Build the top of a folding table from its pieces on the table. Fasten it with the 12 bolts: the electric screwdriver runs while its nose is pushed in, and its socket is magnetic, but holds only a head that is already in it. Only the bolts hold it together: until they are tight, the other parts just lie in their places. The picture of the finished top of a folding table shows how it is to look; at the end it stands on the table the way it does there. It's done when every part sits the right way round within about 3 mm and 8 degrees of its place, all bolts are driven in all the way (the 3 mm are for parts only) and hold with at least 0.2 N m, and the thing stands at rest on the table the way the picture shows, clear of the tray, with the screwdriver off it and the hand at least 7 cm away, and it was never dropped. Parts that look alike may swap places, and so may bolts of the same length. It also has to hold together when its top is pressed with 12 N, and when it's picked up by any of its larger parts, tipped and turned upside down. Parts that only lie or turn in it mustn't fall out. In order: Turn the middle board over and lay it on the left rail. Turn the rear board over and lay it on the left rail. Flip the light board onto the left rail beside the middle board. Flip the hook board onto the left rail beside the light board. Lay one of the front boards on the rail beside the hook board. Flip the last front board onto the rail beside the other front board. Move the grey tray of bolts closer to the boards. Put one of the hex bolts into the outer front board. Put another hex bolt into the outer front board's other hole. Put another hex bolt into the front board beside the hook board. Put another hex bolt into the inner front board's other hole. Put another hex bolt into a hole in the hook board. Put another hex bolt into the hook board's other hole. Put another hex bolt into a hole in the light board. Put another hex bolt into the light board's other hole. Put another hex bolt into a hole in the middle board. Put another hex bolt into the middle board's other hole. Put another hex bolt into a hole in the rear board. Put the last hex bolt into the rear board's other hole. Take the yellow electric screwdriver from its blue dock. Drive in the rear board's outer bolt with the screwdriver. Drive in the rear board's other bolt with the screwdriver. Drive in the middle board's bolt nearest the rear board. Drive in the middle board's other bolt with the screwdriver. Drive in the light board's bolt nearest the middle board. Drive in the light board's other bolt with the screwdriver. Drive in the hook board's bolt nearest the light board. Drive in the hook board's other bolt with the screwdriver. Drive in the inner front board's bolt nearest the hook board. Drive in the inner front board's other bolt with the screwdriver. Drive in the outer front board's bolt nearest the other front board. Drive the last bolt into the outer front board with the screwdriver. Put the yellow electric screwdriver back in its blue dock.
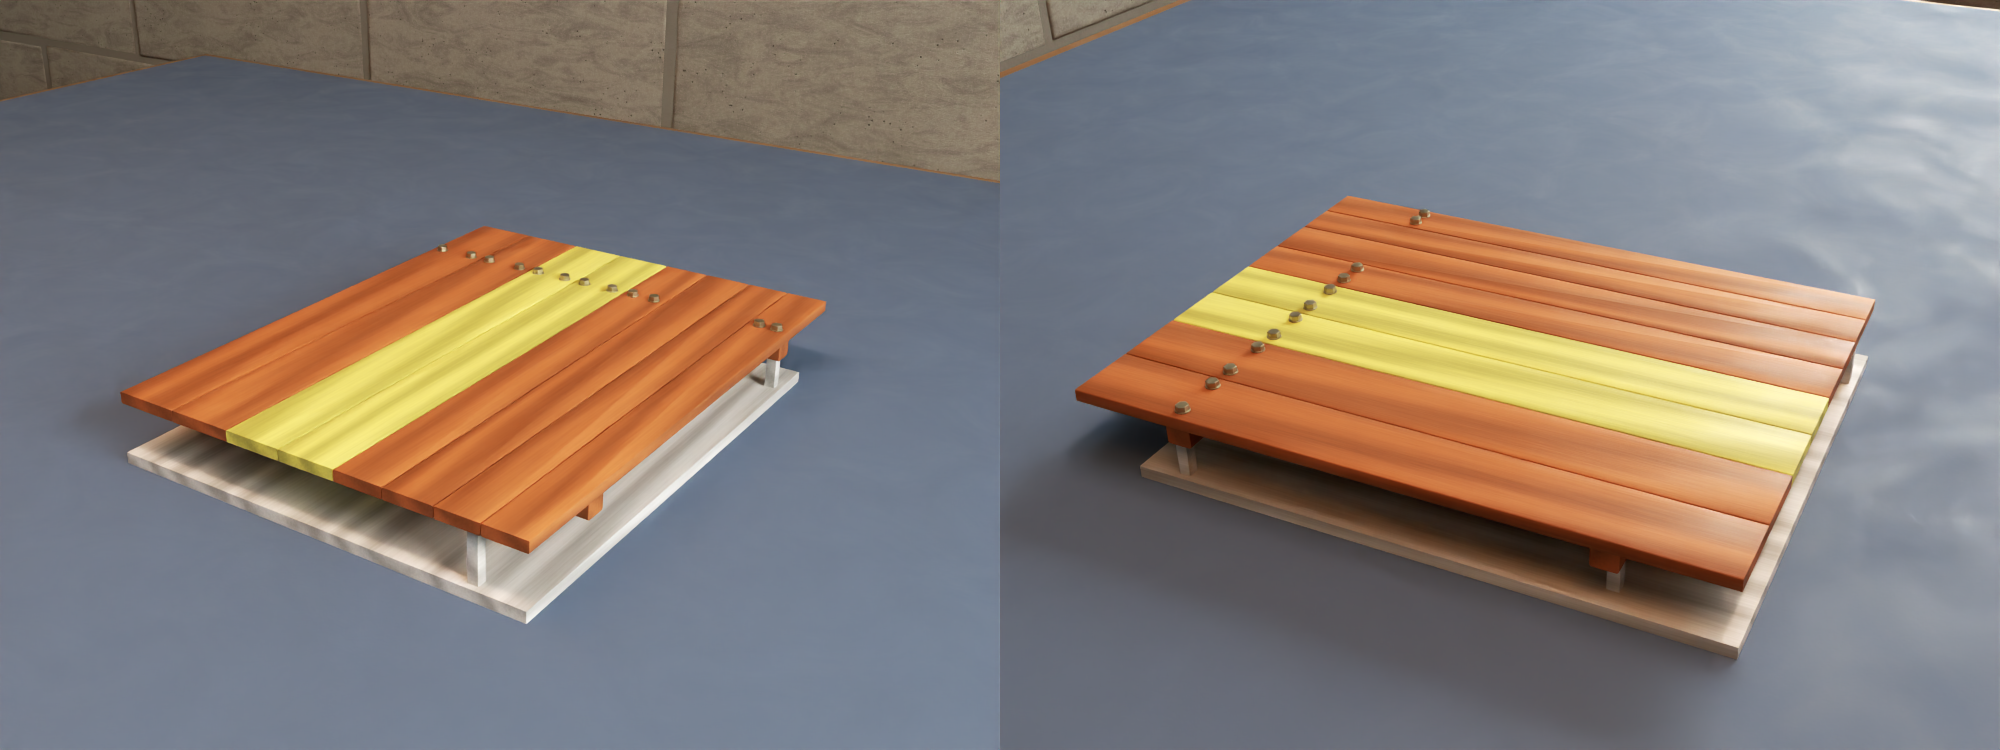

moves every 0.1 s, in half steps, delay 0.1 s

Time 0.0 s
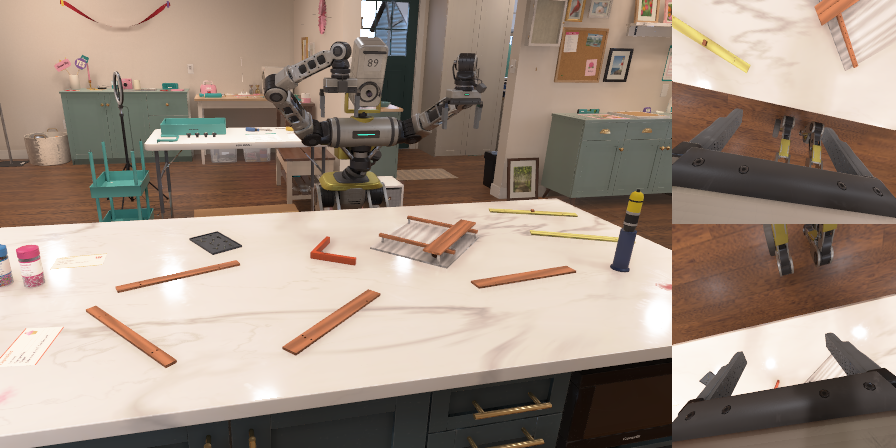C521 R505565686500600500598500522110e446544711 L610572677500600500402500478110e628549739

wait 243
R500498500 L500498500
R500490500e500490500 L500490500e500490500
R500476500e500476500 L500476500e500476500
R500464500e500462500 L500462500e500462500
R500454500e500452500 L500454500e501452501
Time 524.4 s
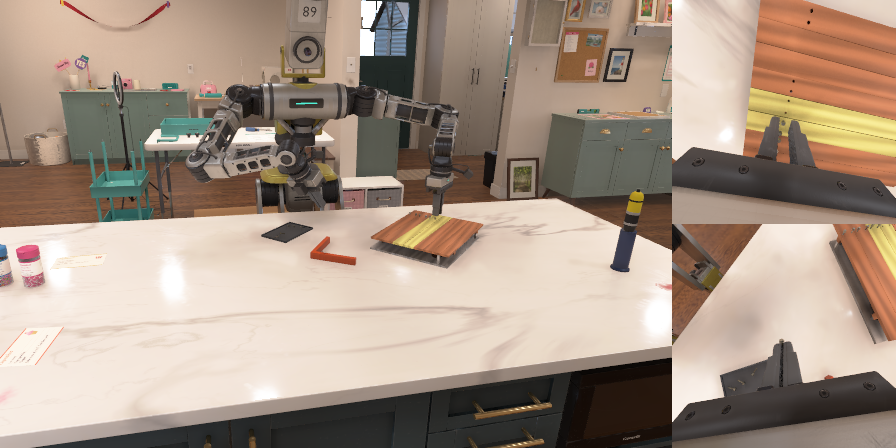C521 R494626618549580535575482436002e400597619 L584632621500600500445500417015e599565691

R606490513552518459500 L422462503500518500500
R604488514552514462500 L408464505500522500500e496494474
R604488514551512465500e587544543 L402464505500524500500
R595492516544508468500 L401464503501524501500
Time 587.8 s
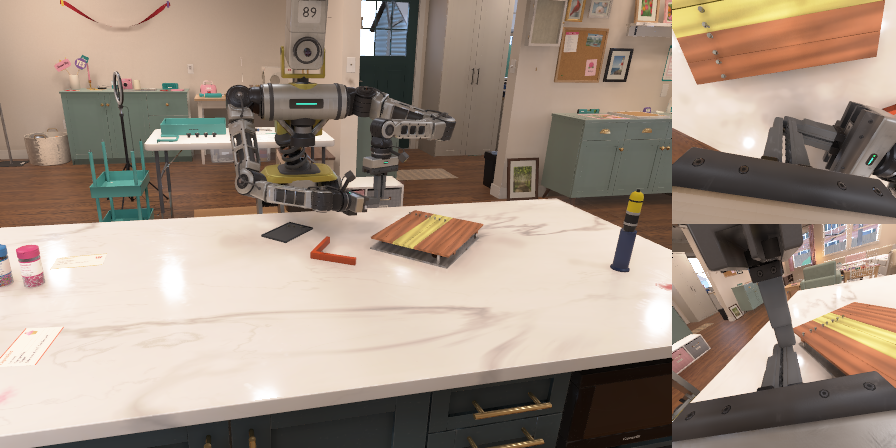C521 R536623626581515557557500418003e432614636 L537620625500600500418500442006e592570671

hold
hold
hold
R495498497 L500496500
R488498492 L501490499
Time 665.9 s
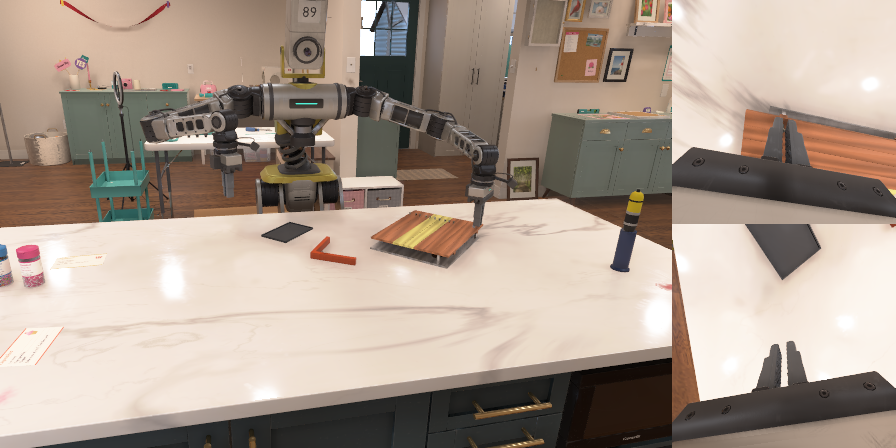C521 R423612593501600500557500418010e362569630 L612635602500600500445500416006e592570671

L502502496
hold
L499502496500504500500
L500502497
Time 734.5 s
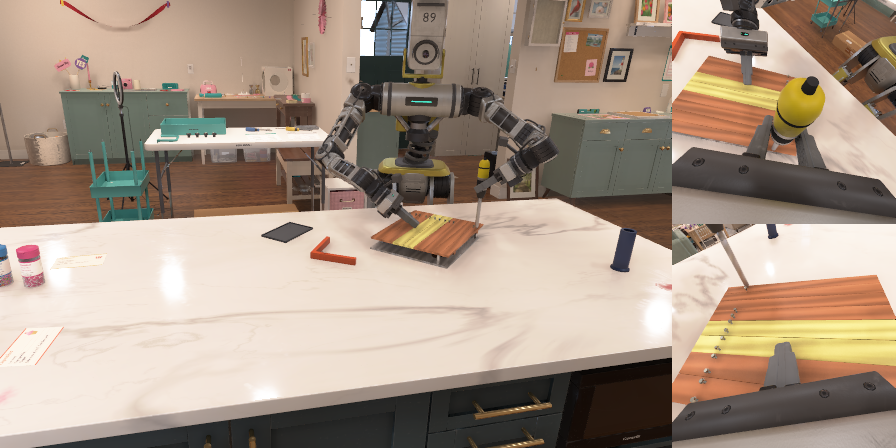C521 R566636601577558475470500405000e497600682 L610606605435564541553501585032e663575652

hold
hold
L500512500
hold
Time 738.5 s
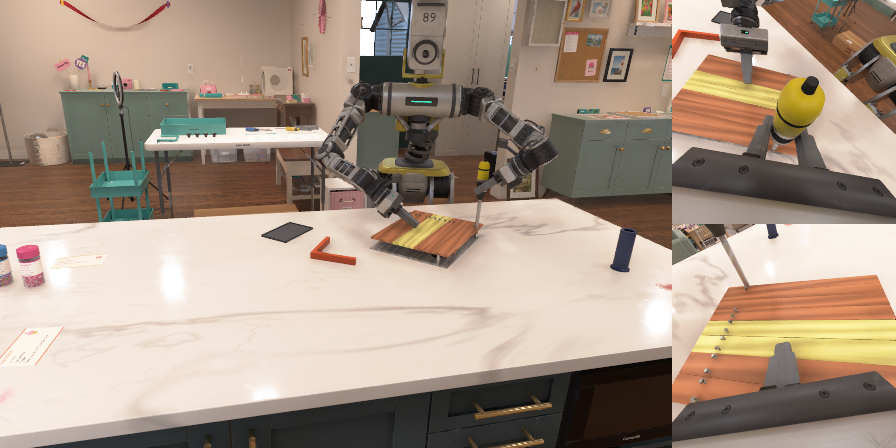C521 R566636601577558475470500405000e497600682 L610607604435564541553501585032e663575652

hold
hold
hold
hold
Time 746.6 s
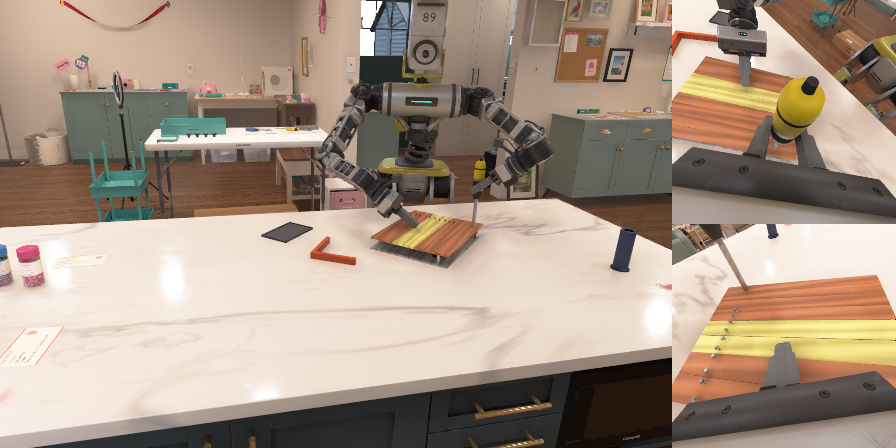C521 R566636601577558475470500405000e497600682 L607607606435564541554500584032e664576652

hold
hold
hold
hold
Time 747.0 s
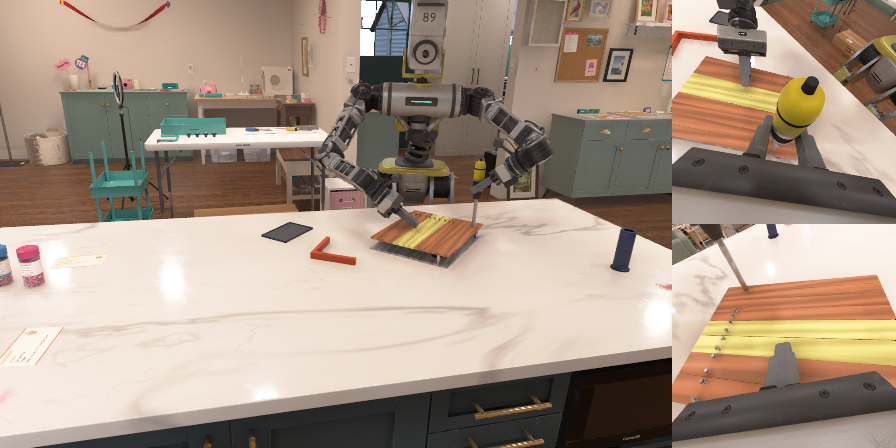C521 R566636601577558475470500405000e497600682 L607607606435564541554501584032e664576652

hold
L500512500
hold
hold
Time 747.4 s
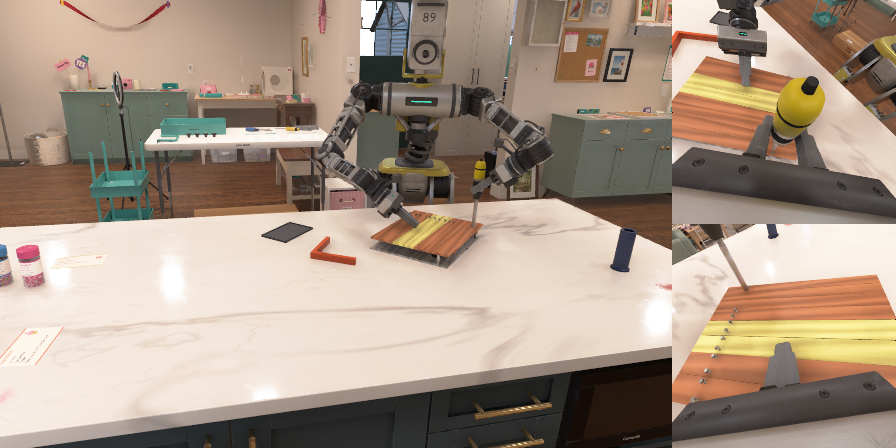C521 R566636601577558475470500405000e497600682 L607607606435564541553501584032e664576652

hold
hold
hold
hold
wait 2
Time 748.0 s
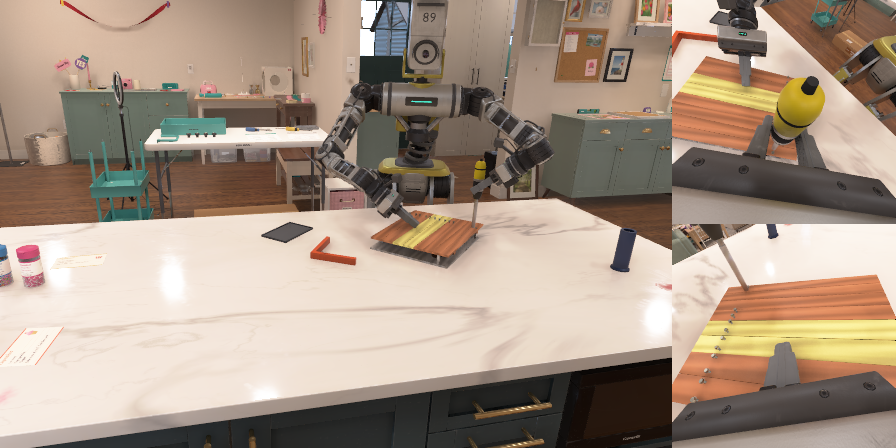C521 R566636601577558475470500405000e497600682 L608607606435564541554501584032e664576652

hold
hold
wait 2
L500510500
L500504500e499508501
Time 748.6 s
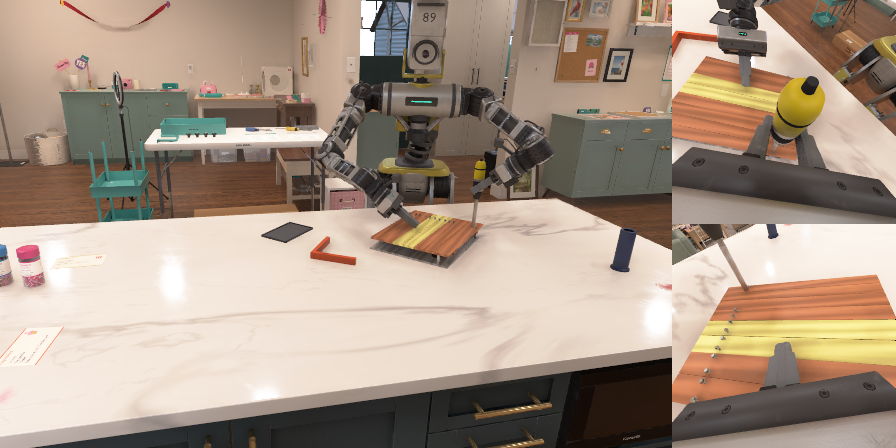C521 R566636601577558475470500405000e497600682 L607607606435564541554501584032e664576652

L500494500
L500482500
L500476500
L499474501
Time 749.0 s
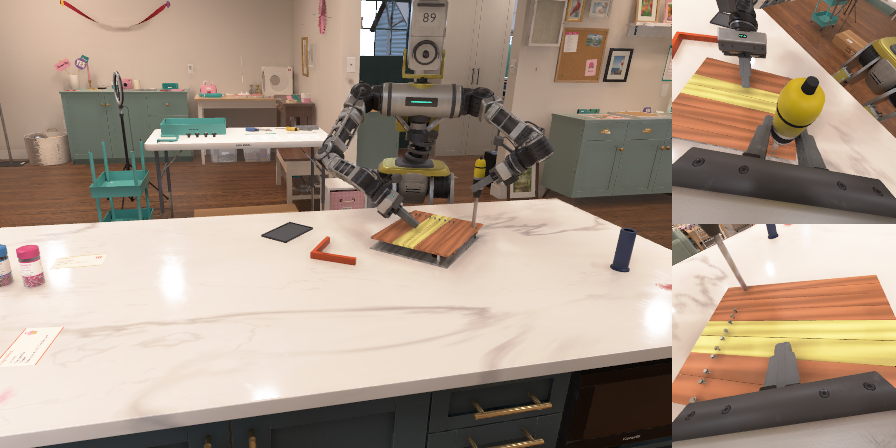C521 R566636601577558475470500405000e497600682 L607604606435564541553501585032e664576652

L490488504
L474496507
L461500511501500501500
L455498516
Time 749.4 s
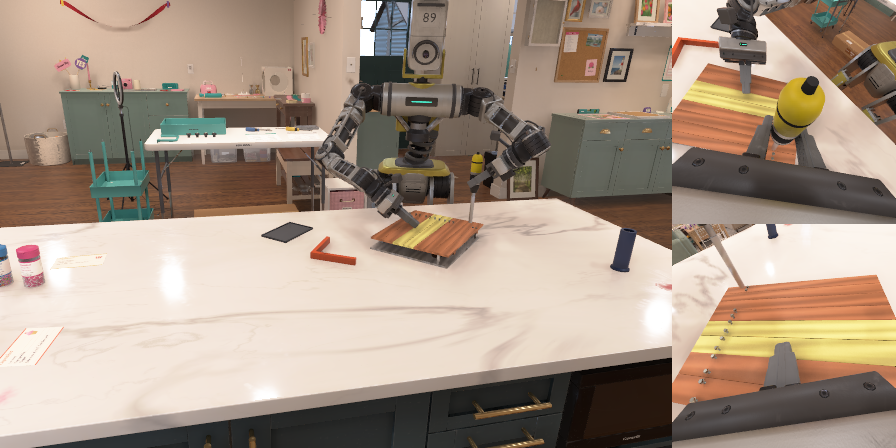C521 R566636601577558475470500405000e497600682 L604603607435564541554500584032e664576652

L459498518
L467498514
L478500509501500501500
hold
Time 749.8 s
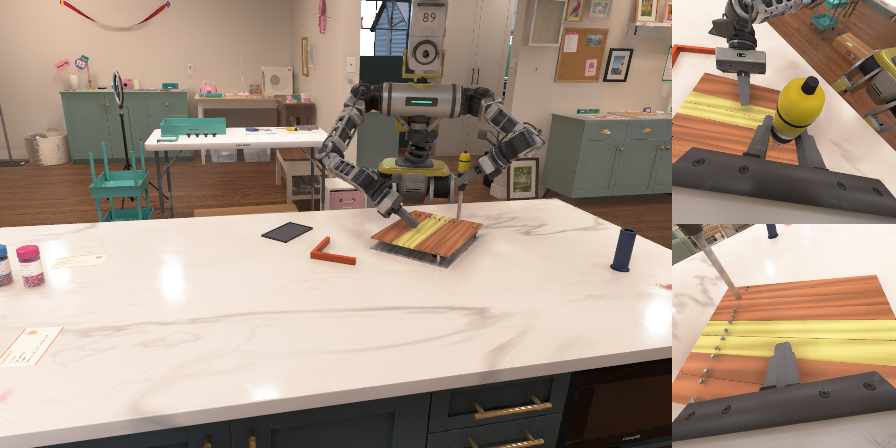C521 R566636601577558475470500405000e497600682 L596602610435564541553500585032e662578652

hold
hold
hold
hold
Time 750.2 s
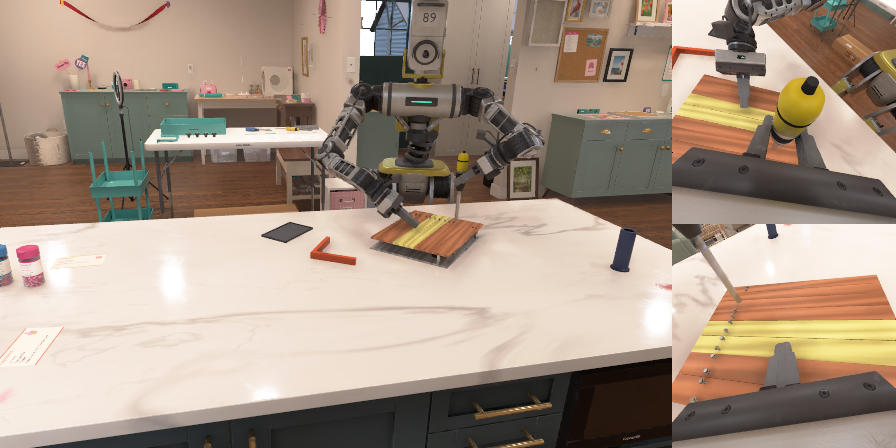C521 R566636601577558475470500405000e497600682 L595603611435563541553500585032e662578652

hold
hold
hold
hold
hold
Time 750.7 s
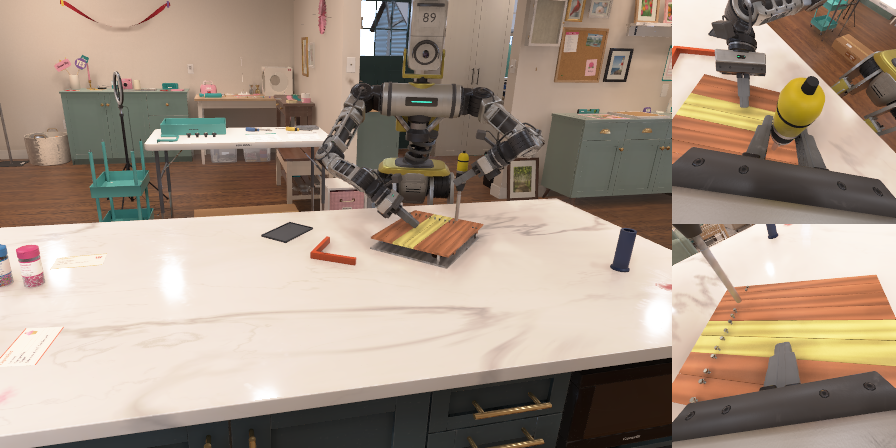C521 R566636601577558475470500405000e497600682 L595603611435563541553500585032e662578652

hold
hold
hold
hold
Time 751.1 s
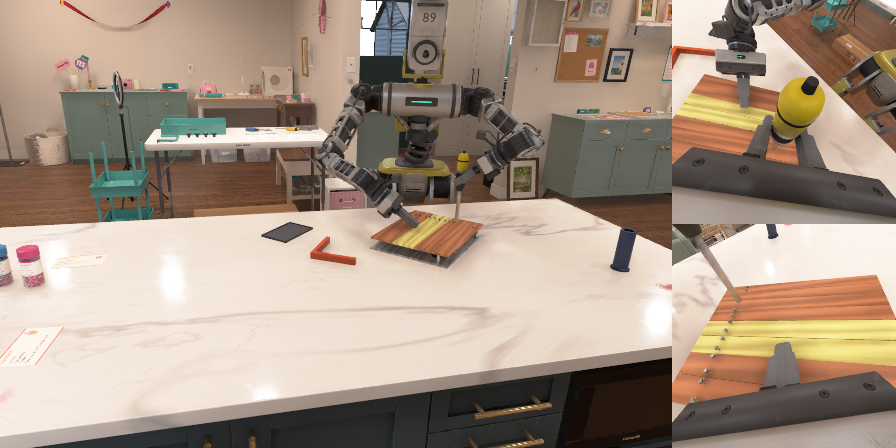C521 R566636601577558475470500405000e497600682 L595603611435563541553500585032e662578652

hold
hold
hold
hold
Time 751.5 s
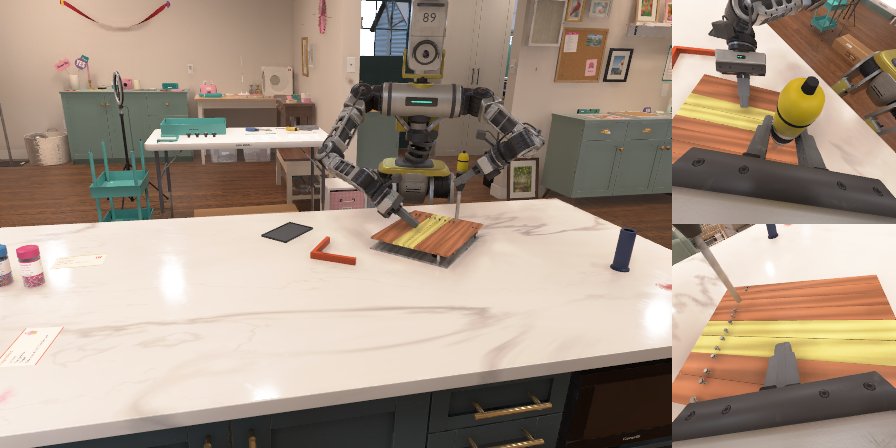C521 R566636601577558475470500405000e497600682 L595603611435563541553500585032e662578652

hold
hold
hold
hold
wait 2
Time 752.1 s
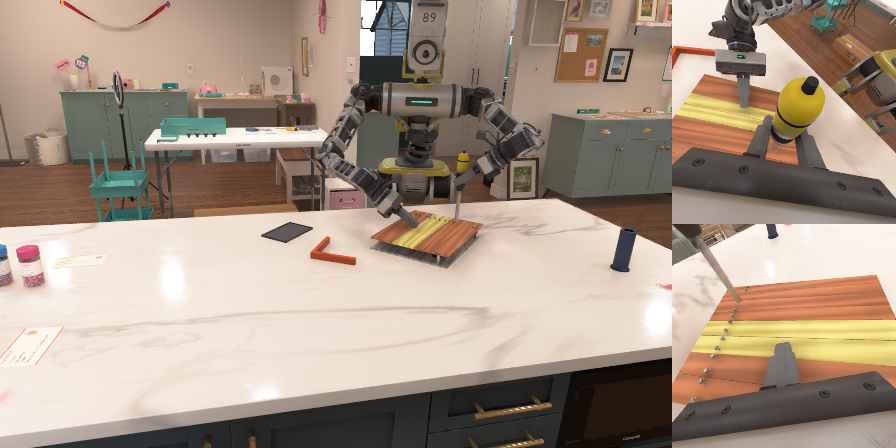C521 R566636601577558475470500405000e497600682 L595603611435563541553500585032e662578652

hold
hold
hold
hold
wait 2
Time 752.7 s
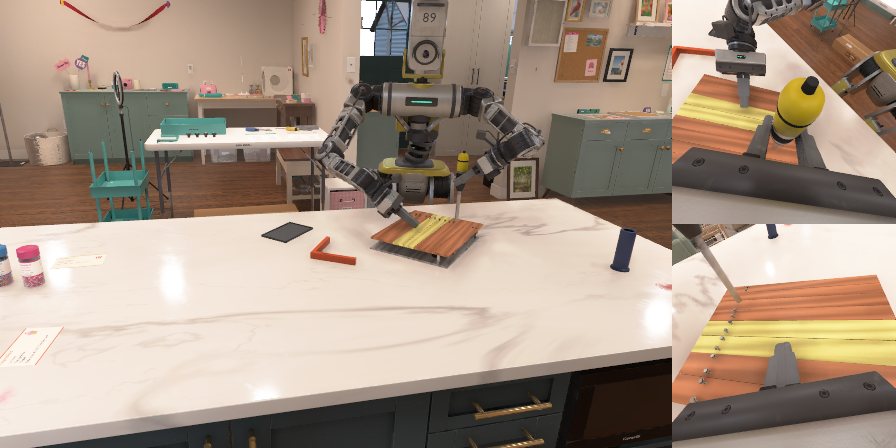C521 R566636601577558475470500405000e497600682 L595603611435563541553500585032e662578652

hold
hold
hold
hold
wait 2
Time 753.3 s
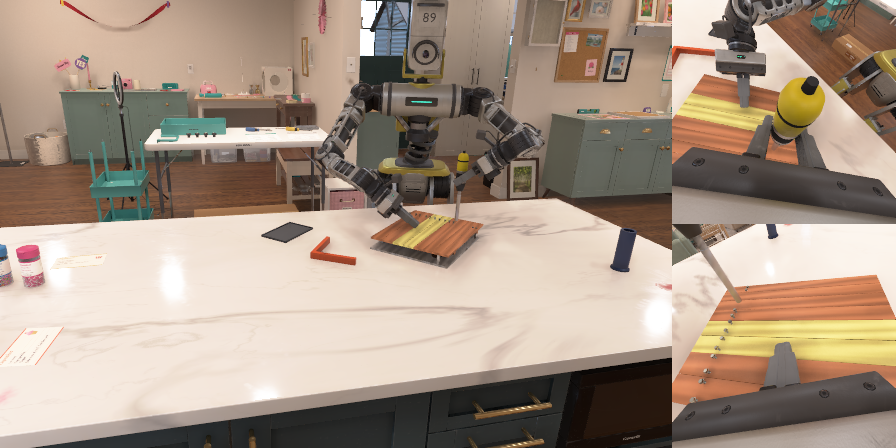C521 R566636601577558475470500405000e497600682 L595603611435563541553500585032e662578652

hold
hold
hold
hold
hold
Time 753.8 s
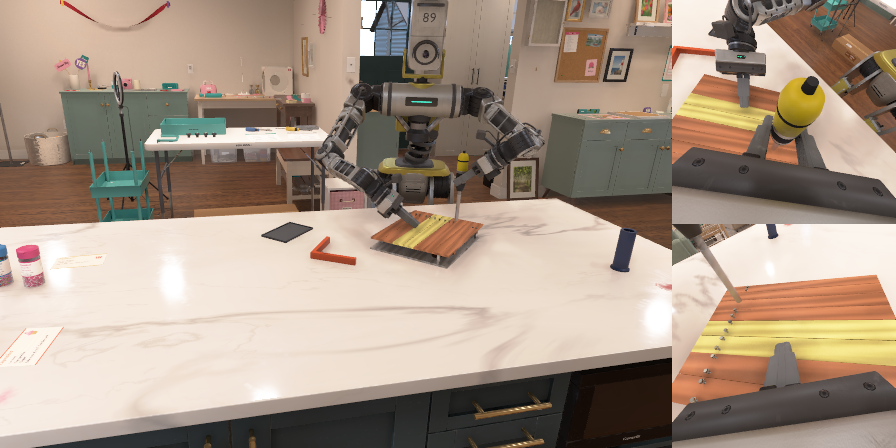C521 R566636601577558475470500405000e497600682 L595603611435563541553500585032e662578652

hold
hold
hold
hold
hold
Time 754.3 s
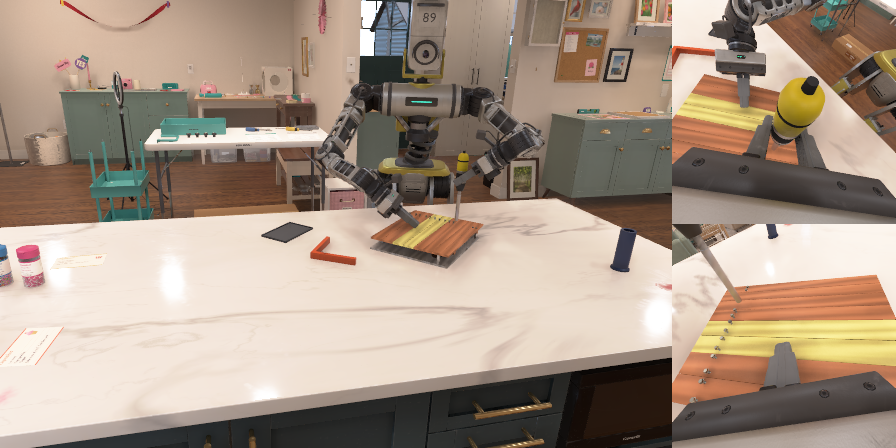C521 R566636601577558475470500405000e497600682 L595603611435563541553500585032e662578652

hold
hold
hold
hold
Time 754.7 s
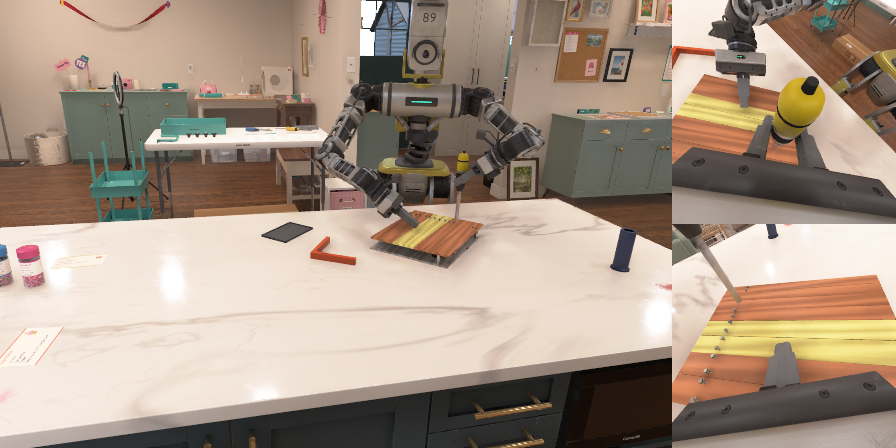C521 R566636601577558475470500405000e497600682 L595603611435563541553500585032e662578652

hold
hold
hold
hold
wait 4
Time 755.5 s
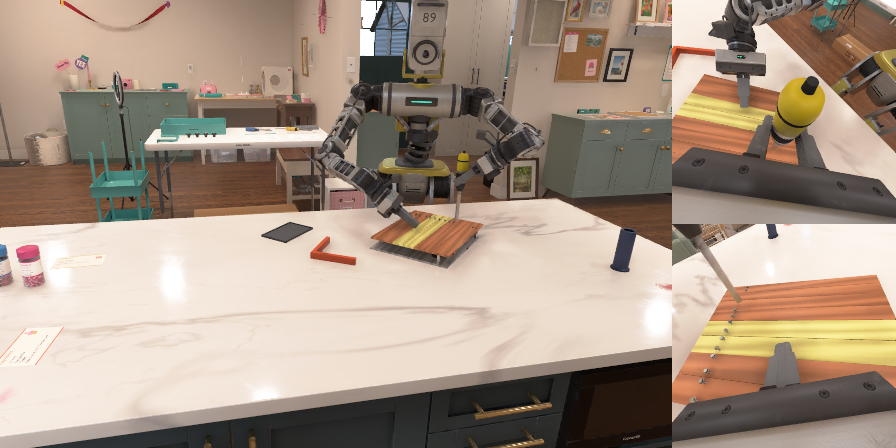C521 R566636601577558475470500405000e497600682 L595603611435563541553500585032e662578652

hold
hold
hold
hold
hold
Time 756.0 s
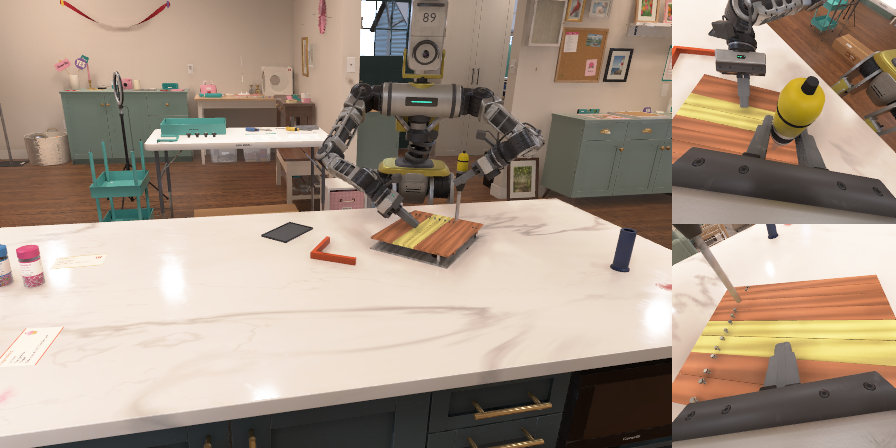C521 R566636601577558475470500405000e497600682 L595603611435563541553500585032e662578652

hold
hold
hold
hold
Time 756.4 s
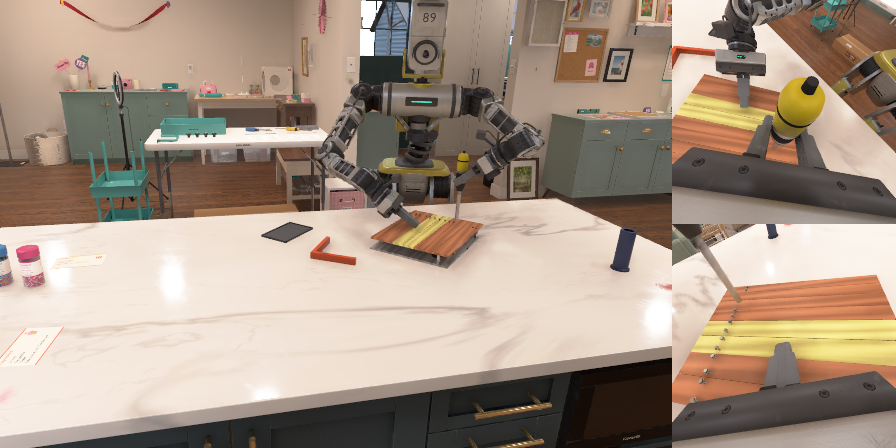C521 R566636601577558475470500405000e497600682 L595603611435563541553500585032e662578652

hold
hold
hold
hold
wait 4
